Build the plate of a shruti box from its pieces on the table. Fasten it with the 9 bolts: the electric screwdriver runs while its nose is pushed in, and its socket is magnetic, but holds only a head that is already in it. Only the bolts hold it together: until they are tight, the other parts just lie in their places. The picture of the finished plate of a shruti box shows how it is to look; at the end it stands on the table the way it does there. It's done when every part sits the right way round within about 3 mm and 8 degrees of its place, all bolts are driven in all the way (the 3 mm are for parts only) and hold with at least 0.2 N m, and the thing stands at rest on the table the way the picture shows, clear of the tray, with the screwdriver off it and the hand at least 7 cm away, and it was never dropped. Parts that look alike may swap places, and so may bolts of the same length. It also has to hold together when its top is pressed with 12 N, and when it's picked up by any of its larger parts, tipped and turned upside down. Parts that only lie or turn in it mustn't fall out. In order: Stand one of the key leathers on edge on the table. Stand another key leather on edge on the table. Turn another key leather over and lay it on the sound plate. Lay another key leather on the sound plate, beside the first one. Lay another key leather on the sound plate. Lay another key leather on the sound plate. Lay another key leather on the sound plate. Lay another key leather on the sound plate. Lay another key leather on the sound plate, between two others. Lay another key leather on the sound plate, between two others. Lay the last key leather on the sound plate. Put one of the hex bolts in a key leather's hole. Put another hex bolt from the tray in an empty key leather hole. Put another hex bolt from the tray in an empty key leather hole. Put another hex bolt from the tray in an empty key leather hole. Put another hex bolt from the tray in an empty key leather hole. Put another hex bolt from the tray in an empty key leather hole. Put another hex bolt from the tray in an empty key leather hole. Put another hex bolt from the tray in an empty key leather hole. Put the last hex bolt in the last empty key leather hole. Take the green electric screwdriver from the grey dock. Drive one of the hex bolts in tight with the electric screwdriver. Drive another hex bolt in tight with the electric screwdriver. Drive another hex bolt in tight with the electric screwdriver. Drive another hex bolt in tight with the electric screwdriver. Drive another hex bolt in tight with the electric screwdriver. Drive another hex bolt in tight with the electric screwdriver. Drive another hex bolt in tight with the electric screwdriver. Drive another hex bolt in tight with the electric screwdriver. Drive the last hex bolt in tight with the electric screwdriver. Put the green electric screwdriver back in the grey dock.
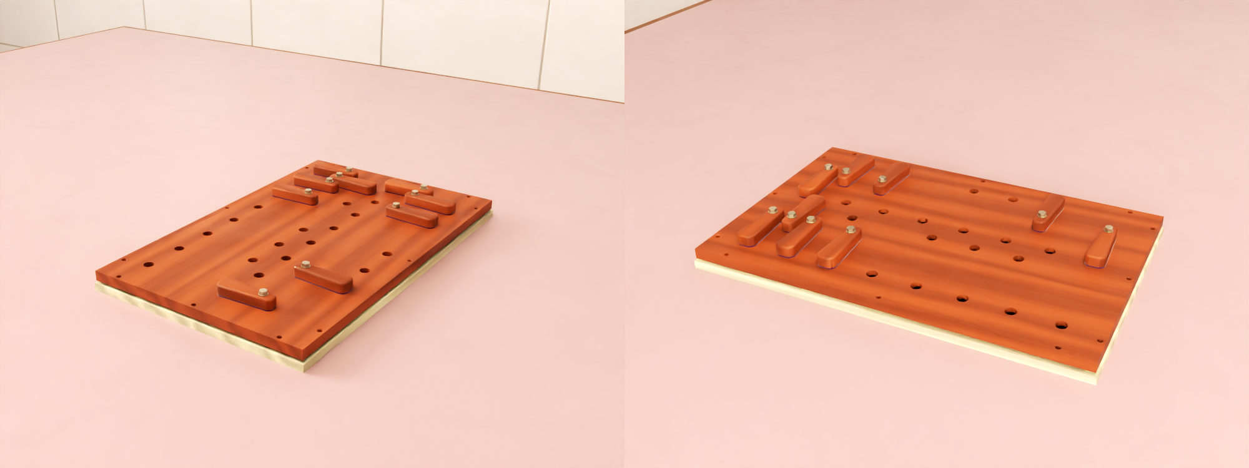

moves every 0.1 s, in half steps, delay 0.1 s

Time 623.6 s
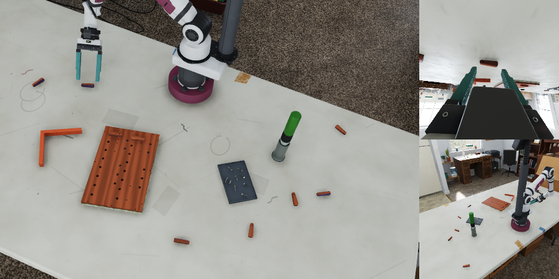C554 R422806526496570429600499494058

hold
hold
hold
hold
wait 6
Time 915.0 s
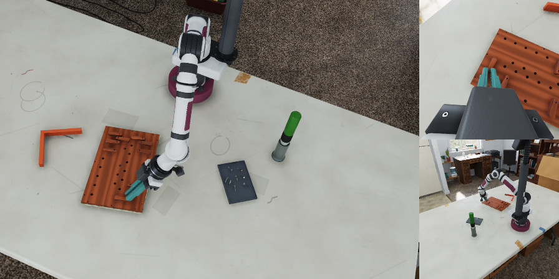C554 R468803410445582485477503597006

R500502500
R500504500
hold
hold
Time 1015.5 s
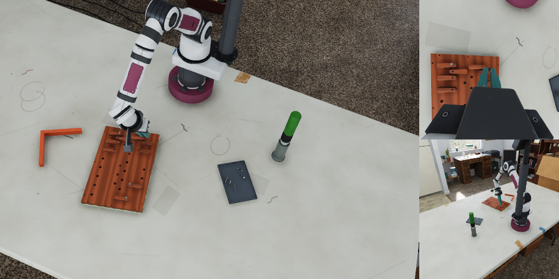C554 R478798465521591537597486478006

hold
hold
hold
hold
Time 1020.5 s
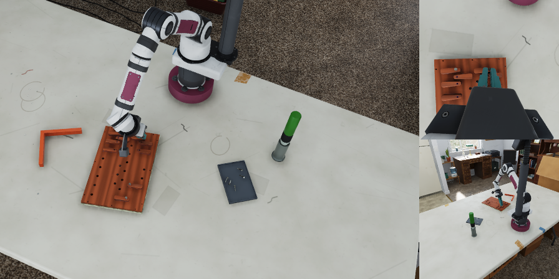C554 R476803466520589540596491472006

R500502500
R500502500
R500504500
hold
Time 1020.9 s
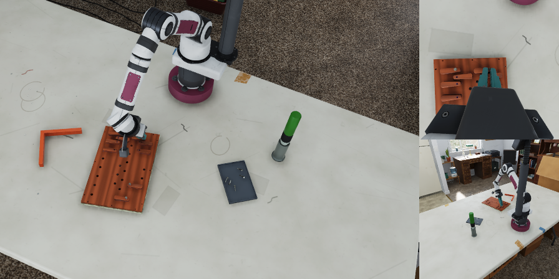C554 R476803466520589540596491472006

hold
hold
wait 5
R500502502
R499504504
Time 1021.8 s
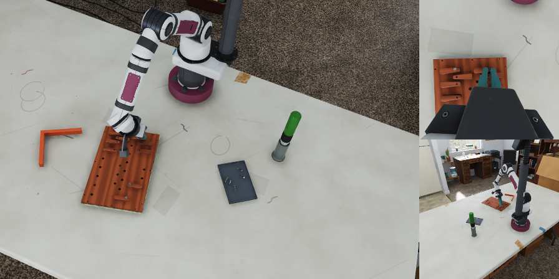C554 R476803466520589540596491472006

R499506504
hold
R500504502
hold
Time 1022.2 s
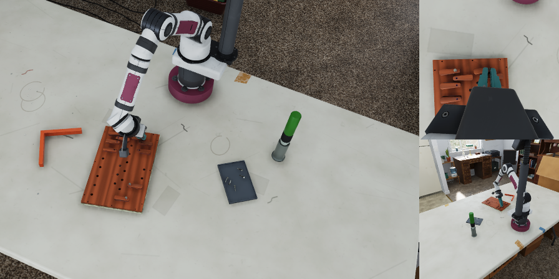C554 R476804467520590540596491472006

hold
R500502500
R500502500500500500514
R500500500500500500504
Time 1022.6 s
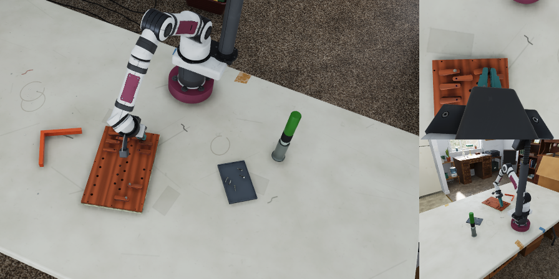C554 R476805467520589540596491472006

R500500500
hold
hold
hold
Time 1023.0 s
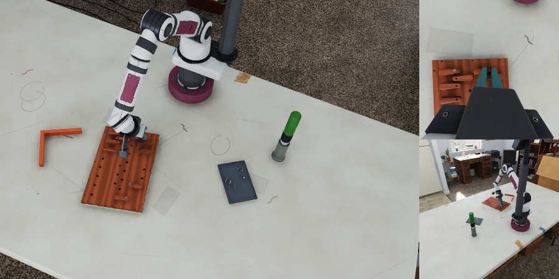C554 R476805467520589540596491472010

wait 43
R500498500
R502486500
R502474500498496500500
R510470496497482496500
R519474491496466490500
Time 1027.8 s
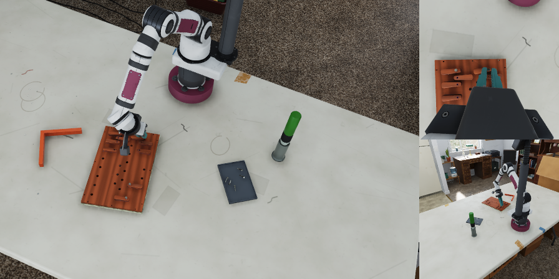C554 R476802467519590540596491473010

R528482485498452486500
R534488484499442482500
R536492482501438480500
R538496482501438480500
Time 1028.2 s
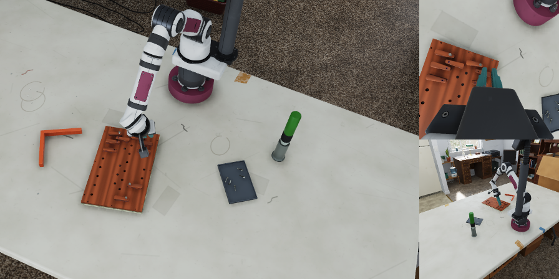C554 R482798464512589544597481511010

R538498484502438477500
R538498484502438477510
R538500484504440477500
R538500484504440477500
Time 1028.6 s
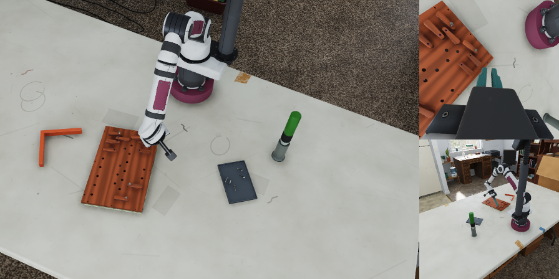C554 R490797461504587550578466552017

R538500486506440477500
R540500485506440477500
R540502485508440476500
R540502485508440476500
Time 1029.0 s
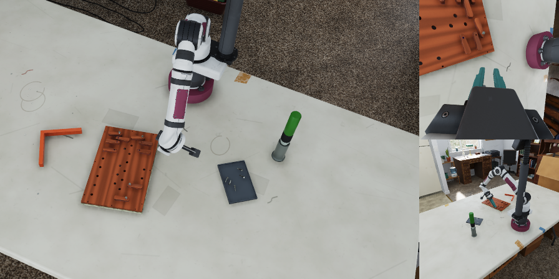C554 R498797458495584554542453577020

R540502485510440476500
R540502485510440476500
R542502485512440476500
R542502485512440476500
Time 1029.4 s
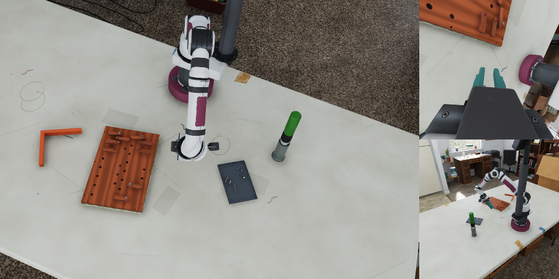C554 R506797454484581556496443582020

R542502487515442477500
R544502487515442477500
R544504487517442477500
R544504487517442477500
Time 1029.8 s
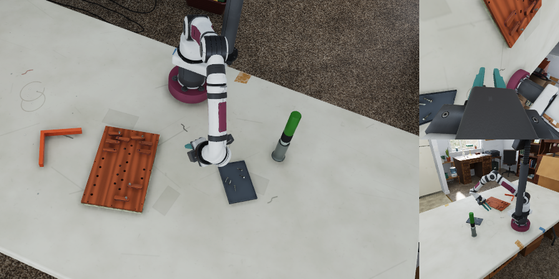C554 R515798451473579555454439564020

R545504489518442477500
R547504488518442477500
R547504488518442477500
R547502488520442476500
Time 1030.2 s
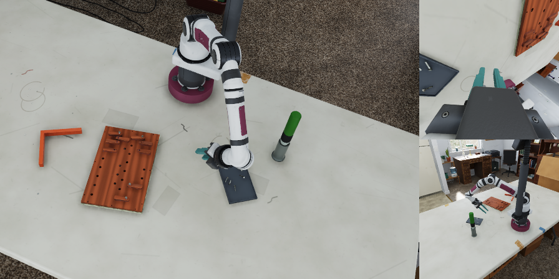C554 R523798449463577553426442534020

R547502488523442478500
R549504490523442478500
R549506492523442478500
R549506492523442480500
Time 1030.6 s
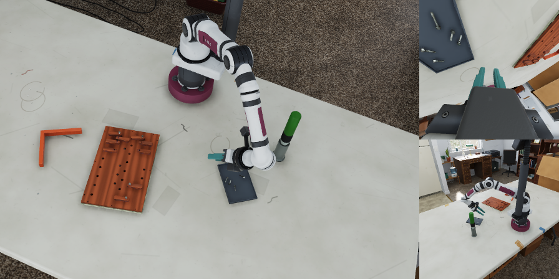C554 R534799445453575546412455485020

R551506492525444480500
R551508492525444480500
R551510492527444481500
R553512491527444481500
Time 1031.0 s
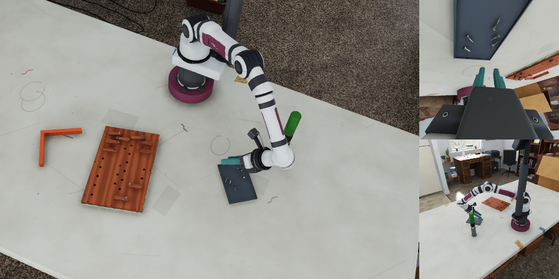C554 R545801443446574539423473443020

R552516494526446484500
R548520494524450484500
R534522496518462489500
R522522498513476494500
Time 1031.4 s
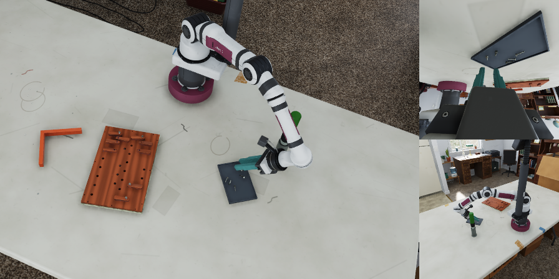C554 R556805442440574531448494415020

R510516498506490497500
hold
R502502498500500498500
hold
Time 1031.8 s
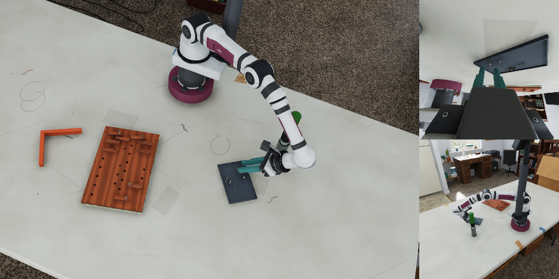C554 R558807442439574530454499411020

R500500500
hold
hold
hold
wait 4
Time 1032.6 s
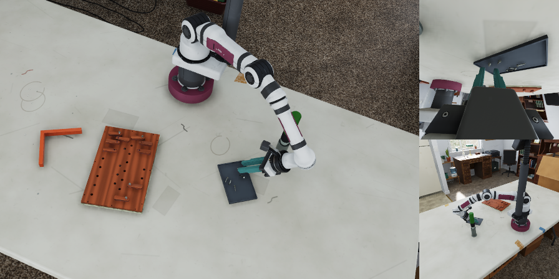C554 R558807442440574530454499411020

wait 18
R500500500500500500490
R500502500
R500506500500498500500
R500510500
R500512500500498500500
R502512500500498500500
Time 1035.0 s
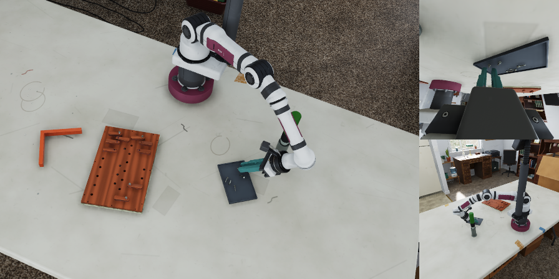C554 R558808442439574530455499411010

R502510502
R500508502
R500506500
R500504500
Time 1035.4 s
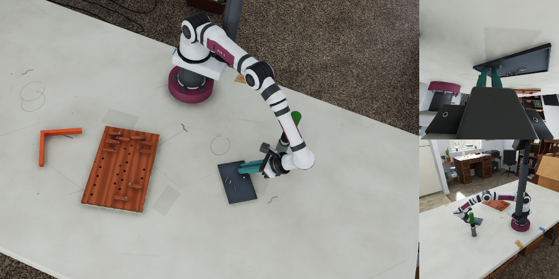C554 R558810442439574529456499410010

R500504500
hold
hold
R500504500500500500490
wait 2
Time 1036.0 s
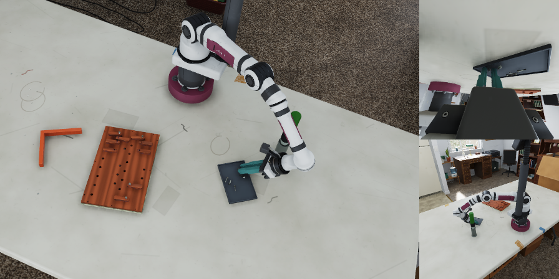C554 R558811442439574529456499410009

hold
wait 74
R498498498
R496486499498502500500
R490474500492512503500
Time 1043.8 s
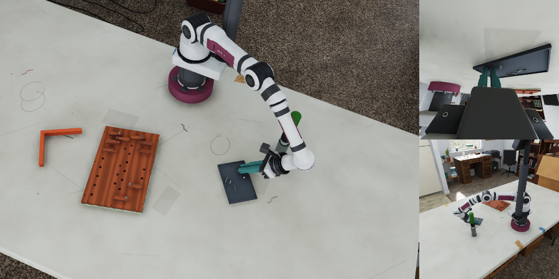C554 R558810442439574529456499410006

R478468502485528509500
R464472502480542513500
R454480503476550516500
R450486506475554520500
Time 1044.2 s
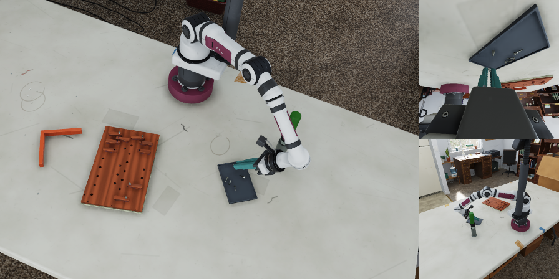C554 R552804442442574534437485424006

R450486506473556523500
R450488506473556523500
R450490504475556522500
R452492506476556524500
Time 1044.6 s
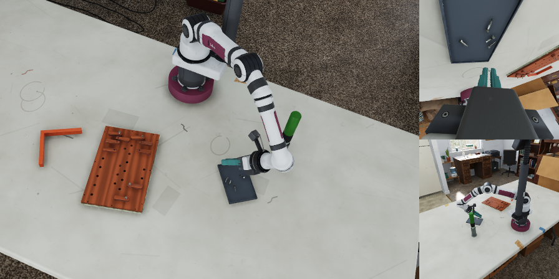C554 R543802443445573541418465454006

R453492508476556526500
R453492508478556526500
R453492508478556526500
R453494508478556526500
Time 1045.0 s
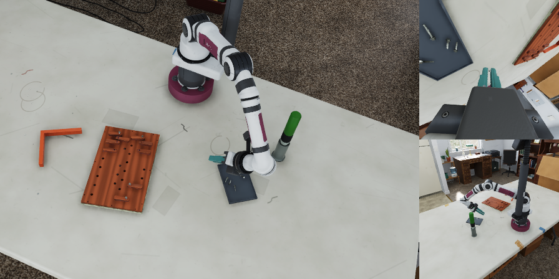C554 R531800445453572551417444503006

R455496509478556528500
R455496507481556530500
R455494507482556529500
R453494510482556529500
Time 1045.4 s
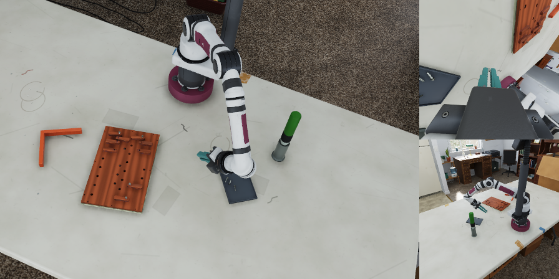C554 R522799447461571558440433543006

R453496512482554529500
R455496511483554531500
R455496509485556531500
R457496509485556531500
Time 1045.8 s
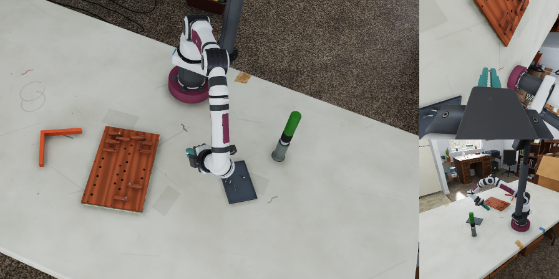C554 R512798450470572563478431569006

R457496511487556533500
R458496513487556533500
R456496513489556532500
R457494511489556532500
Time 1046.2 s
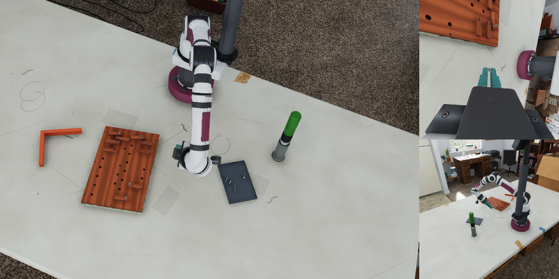C554 R504797453481573566524438575006

R458496513491556532500
R458496513493556532500
R458496513493556534500
R458496513495556533500
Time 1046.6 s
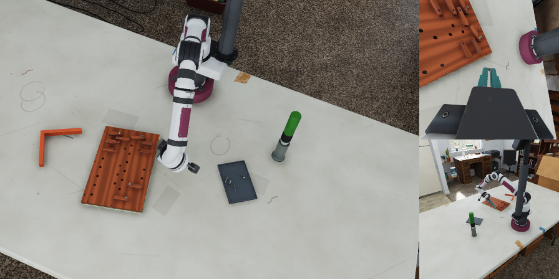C554 R495796455492574567565453559006

R460498515495556533500
R460500515497556533500
R460500515497556533500
R460502515499556533500
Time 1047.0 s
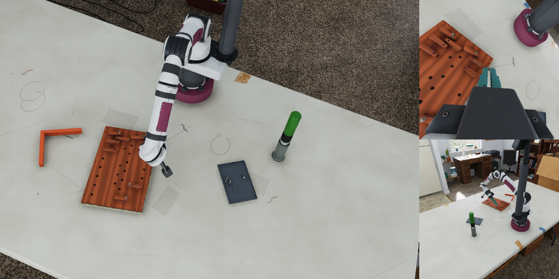C554 R487796458502575566593474527006

R460504517501556532500
R462506514501554532500
R464510514503552530500
R472516513504542524500
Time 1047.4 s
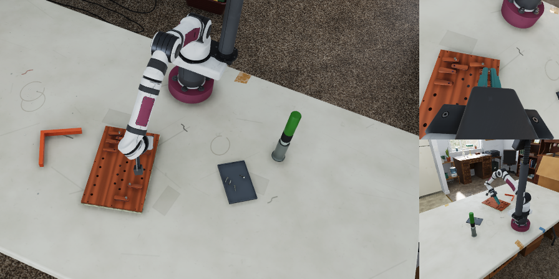C554 R479797461511577563599496487006

R481524509504528513500
R490522504501514508500
hold
hold
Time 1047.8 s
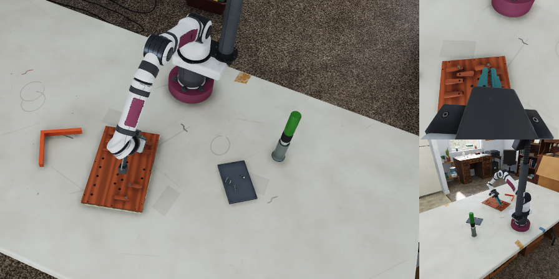C554 R476801462516577562595506469006

hold
R500500500
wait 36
R500502500
R500504500500498498500
R498506498
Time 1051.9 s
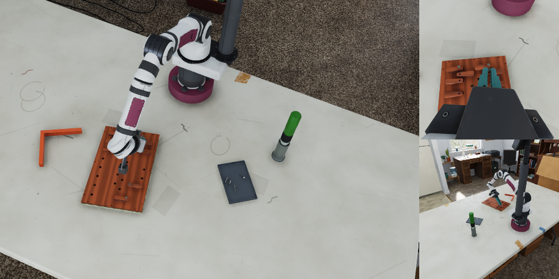C554 R476802462515577562595506469006

R500506498
R500506500
hold
R500502500
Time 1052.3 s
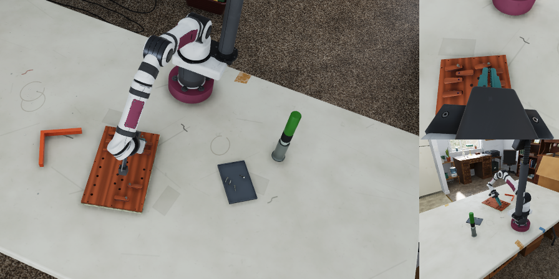C554 R475803462515577562595505470006

hold
R500502500
hold
R500504500
R500504500
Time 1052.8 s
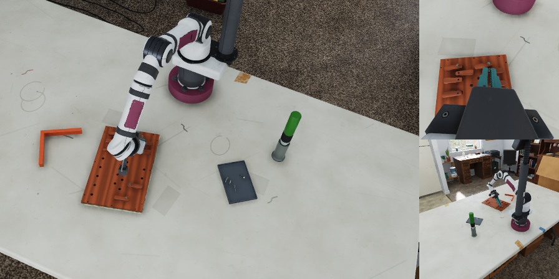C554 R475803462515577562595505470006

R500504500
hold
hold
hold
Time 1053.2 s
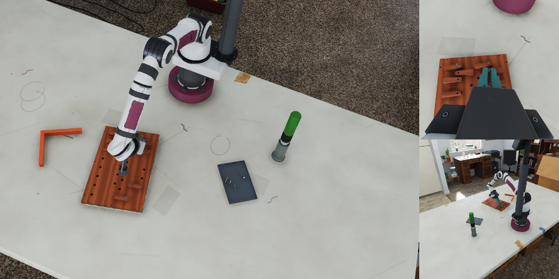C554 R475804462515577562595505470006

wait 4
R500502502
R500506502
R500508502
R500506502
R500504502
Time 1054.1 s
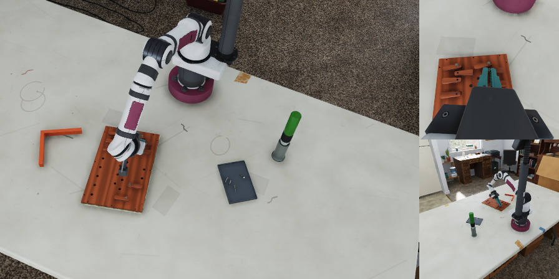C554 R475805463515577562595505470006

hold
hold
hold
R500502500500500500515
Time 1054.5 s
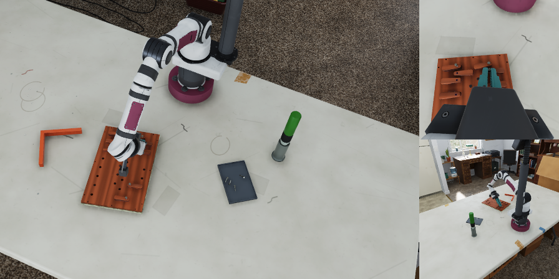C554 R475806463515577562595505470006

R500502500500500500504
hold
hold
hold
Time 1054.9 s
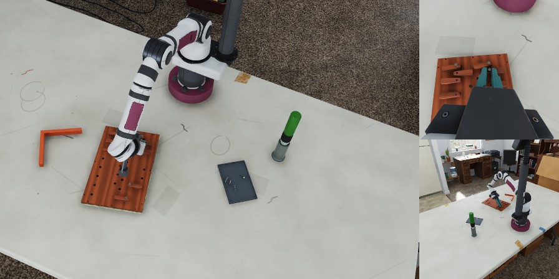C554 R475806463515577562595505470010

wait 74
R500498500
R502486500
R504472497500498498500
R511470494496484490500
R521474491493470483500
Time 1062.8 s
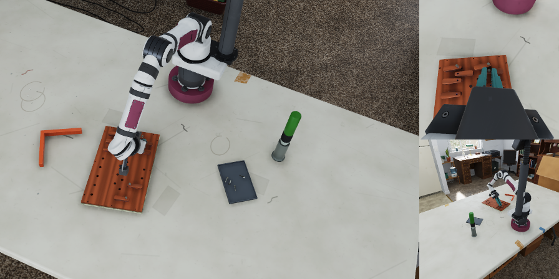C554 R476803463515577562595505471010

R530482485490458475500
R536488482487450470500
R540492481489444467500
R541494479489442469500
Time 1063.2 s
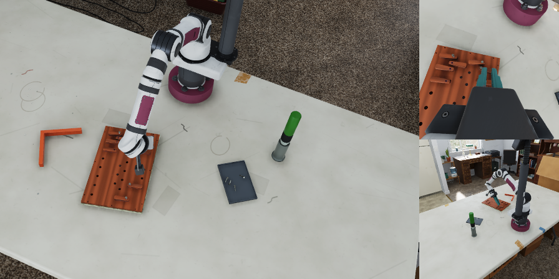C554 R481799460511579560599487499010

R543498479491442469500
R543498481491442469510
R543498481493442471500
R543500481495442470500
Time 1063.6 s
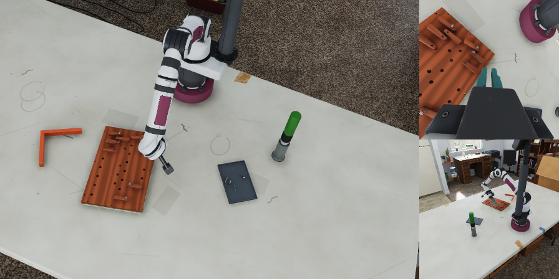C554 R489798457504581558588470536010

R541500481495442472500
R542500483495440472500
R544500483497440472500
R544502485499440472500
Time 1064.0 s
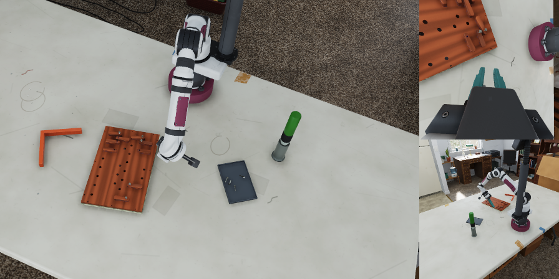C554 R498798452495584554552456573020

R544502485502440473500
R546502482502440475500
R546502482504440475500
R546502484504440475500
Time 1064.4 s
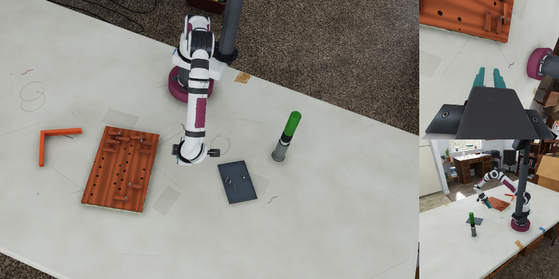C554 R508798449487585551506449586020

R546502486506438475500
R544502485508438476500
R544502485509440478500
R546502486511440478500
